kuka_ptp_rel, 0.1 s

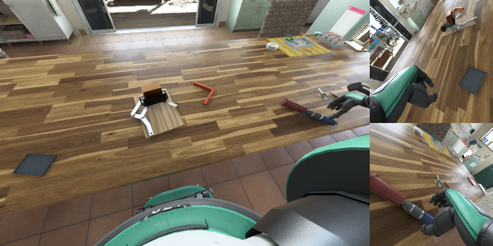R joints -6 57 46 61 50 -60 -4, 319 -804 70, 0 0 -100, 70 -72 -1, 62, tips 15 8 125, 21 85 126, 4 85 125, -12 87 121, -27 88 109. L joints 44 77 -18 58 105 -87 -70, 457 597 193, 0 1 -100, -72 69 1, 7, tips 14 -31 124, 15 -63 125, 7 -44 74, -10 -40 66, -21 -39 59. Torso joints 230. Base. Head -14 49. Camera 134 -19 508, 53 -16 -84, -24 -97 3

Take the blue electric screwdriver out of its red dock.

R: PTP_REL {A1 1.08, A2 -0.30, A3 -1.46, A4 -1.45, A5 0.00, A6 1.41, A7 -0.51}
R: GRIP(62.0)
L: GRIP(7.2)
